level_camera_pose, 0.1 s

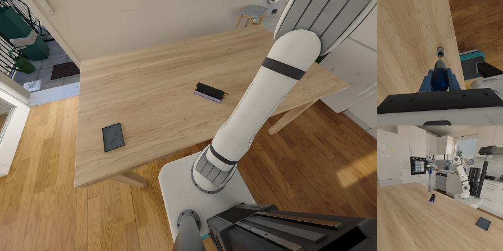R 437 307 544, 0 100 0, 18 0 -98, 29. Base. Camera 1379, 0 86 51, 100 0 0
R609577386500600500518500402029 B500500500

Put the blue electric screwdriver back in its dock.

R609578386500600500518500402000
